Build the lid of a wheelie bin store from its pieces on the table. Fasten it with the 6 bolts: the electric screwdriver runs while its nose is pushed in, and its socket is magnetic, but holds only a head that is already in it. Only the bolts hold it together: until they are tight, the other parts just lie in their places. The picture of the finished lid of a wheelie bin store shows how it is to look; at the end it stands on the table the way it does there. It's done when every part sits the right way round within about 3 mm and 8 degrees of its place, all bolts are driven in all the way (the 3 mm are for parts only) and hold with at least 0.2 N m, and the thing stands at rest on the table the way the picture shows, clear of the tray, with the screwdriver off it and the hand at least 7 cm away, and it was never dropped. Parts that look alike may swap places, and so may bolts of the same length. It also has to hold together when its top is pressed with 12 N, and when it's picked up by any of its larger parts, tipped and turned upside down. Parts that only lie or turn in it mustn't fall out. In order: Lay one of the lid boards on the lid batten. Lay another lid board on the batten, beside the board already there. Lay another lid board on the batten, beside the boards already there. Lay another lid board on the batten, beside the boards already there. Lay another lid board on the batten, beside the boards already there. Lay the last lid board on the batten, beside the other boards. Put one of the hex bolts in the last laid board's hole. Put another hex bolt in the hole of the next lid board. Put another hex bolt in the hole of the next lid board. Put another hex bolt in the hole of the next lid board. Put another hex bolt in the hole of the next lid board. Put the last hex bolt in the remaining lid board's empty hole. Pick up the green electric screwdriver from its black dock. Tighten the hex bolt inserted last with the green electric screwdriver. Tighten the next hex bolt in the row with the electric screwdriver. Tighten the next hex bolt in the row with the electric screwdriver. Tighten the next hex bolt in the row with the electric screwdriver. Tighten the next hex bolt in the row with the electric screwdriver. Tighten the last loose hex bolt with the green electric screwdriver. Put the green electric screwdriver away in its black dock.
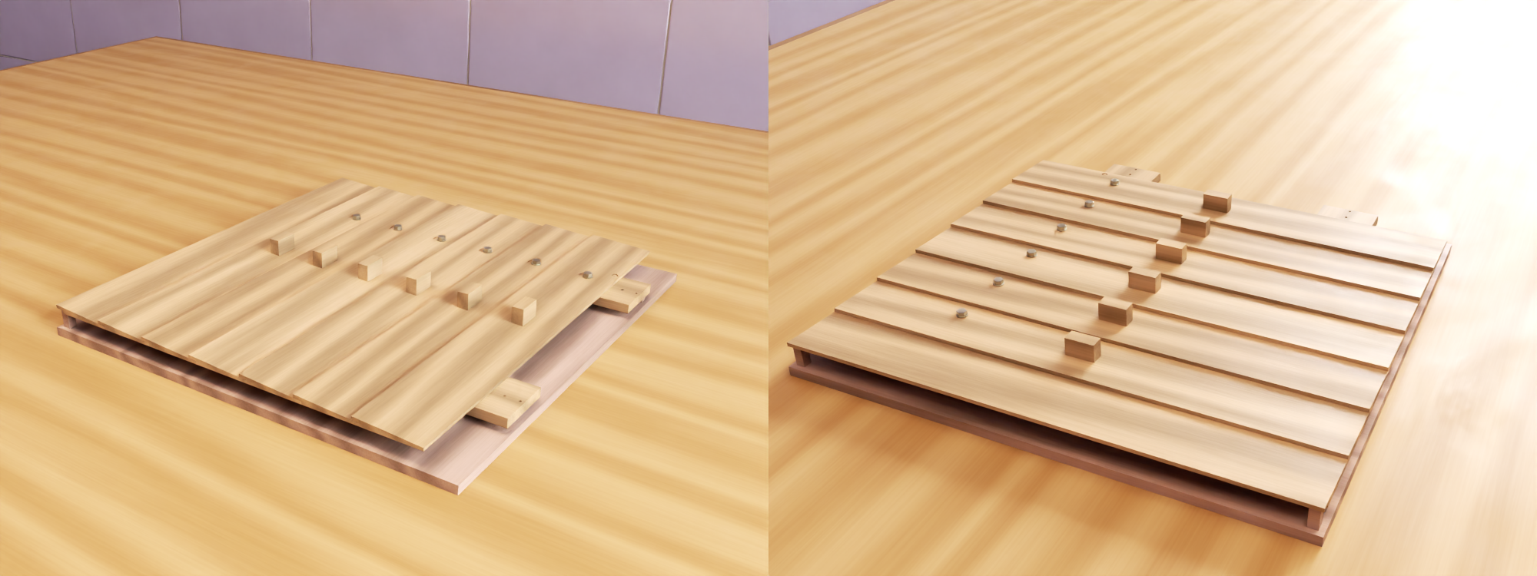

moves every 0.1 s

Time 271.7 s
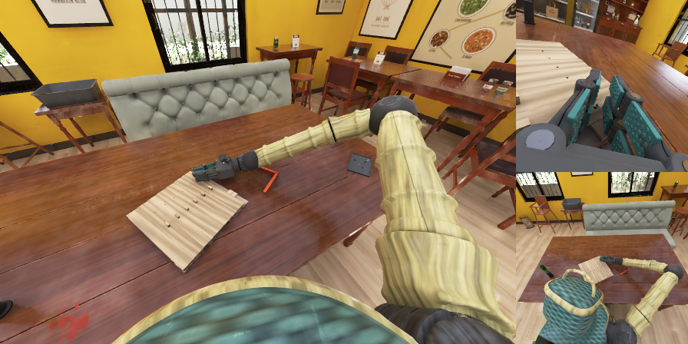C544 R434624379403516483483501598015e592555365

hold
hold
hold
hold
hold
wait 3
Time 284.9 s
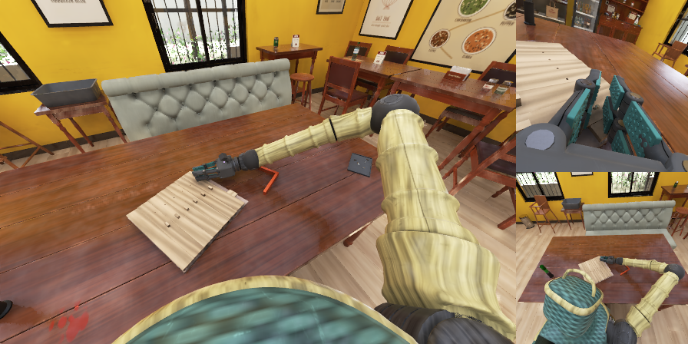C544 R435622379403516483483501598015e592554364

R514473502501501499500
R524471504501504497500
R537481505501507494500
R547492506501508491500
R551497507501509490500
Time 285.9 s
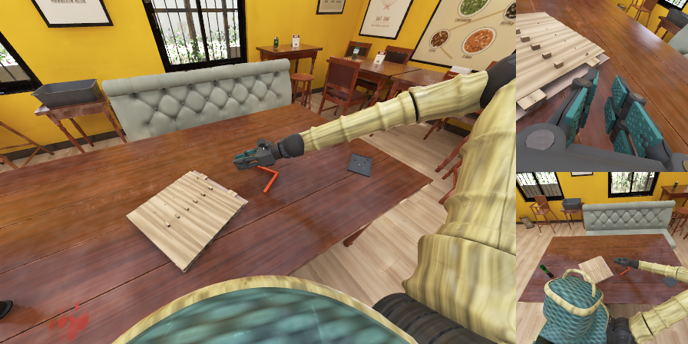C544 R482613385411543512514501599020e623524337

R550501509499510489500
R550500509498510489500
R550500510497511489500
R549500509497511489500
R551501510497511489500
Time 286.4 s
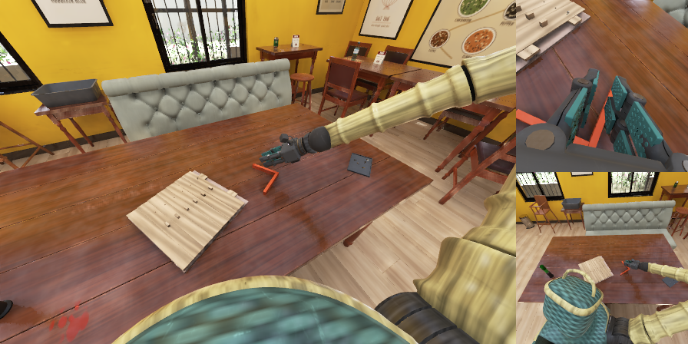C544 R509613389424559526533501594020e626503320

R553501510497511489500
R553501510496510489500
R554501510496510489500
R553501512496511489500
R554501513495511490500
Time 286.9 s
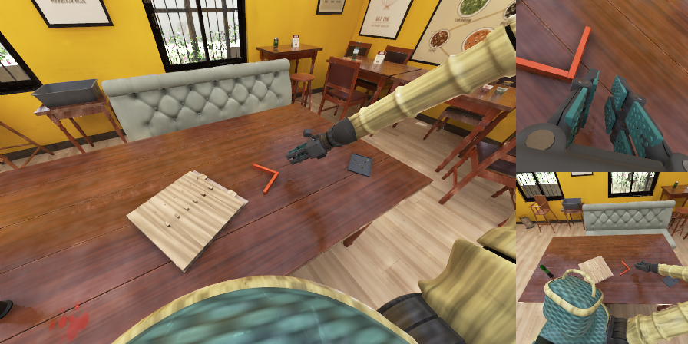C544 R538614394441573535551501586020e615483307

R554501513494511490500
R553501512494511490500
R552500513494511491500
R553501513494511491500
R553501513493511491500
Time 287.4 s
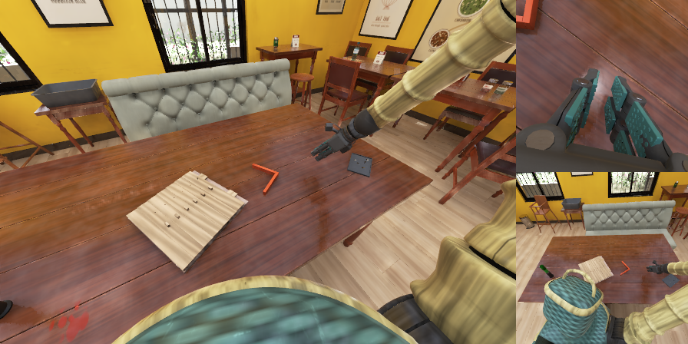C544 R564614400458584535566501575020e594470306

R553500512493511491500
R553500512493511492500
R553500513493511492500
R552502512492511492500
R552502512492511493500
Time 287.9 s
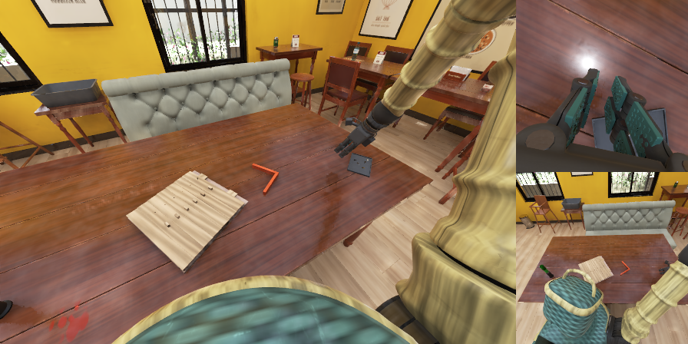C544 R596615406478593529581501559020e574470316

R553504512492510493500
R550510511492509494500
R537520509494507495500
R523526505496505496500
R511523502
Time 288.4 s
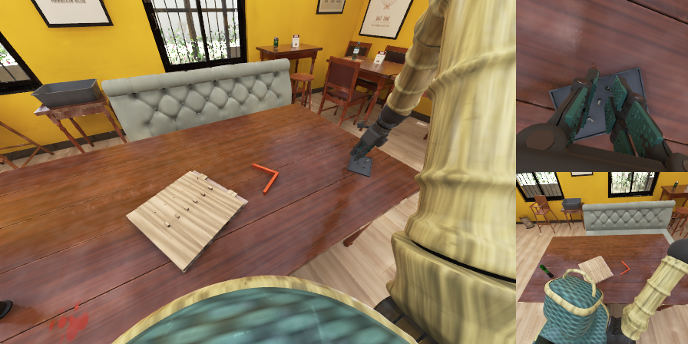C544 R616624410488597520588501547020e568481331

R503516501
R500507500
hold
hold
hold
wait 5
